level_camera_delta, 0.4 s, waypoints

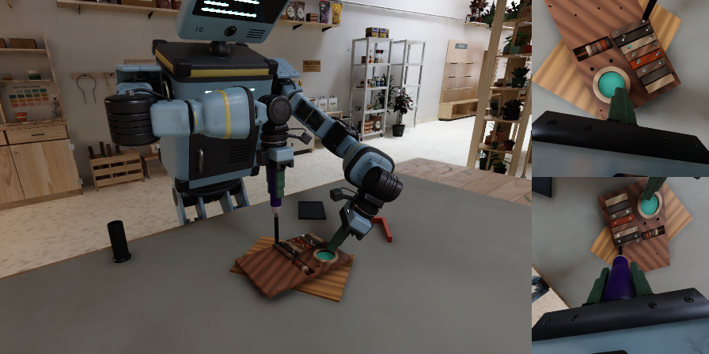R 16 279 729, 1 100 -1, 45 -1 -89, 34. L 162 428 693, -53 84 6, 12 0 99, 0. Base. Camera 472, -1 31 95, 100 3 0

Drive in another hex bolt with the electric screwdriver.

R494498488500500500486 L500509502501500499501 B500500500
